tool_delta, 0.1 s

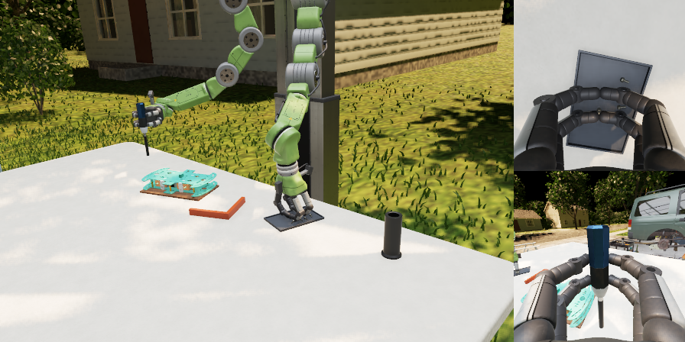R -443 329 1572, -11 -1 -99, -99 2 11, 21, tips 19 -19 145, 18 18 145, -18 19 145, -18 -18 144. L 85 550 1138, 12 99 9, 61 0 -79, 0, tips 19 7 129, 18 -6 128, -18 -8 127, -18 7 127. Base. Camera 550, -2 33 94, 100 5 0

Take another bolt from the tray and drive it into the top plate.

R500500500500500500486t500525487i500465480m500465480r500536480 L501499503500501500500t500497498i500505498m500505499r500495499 B500500500
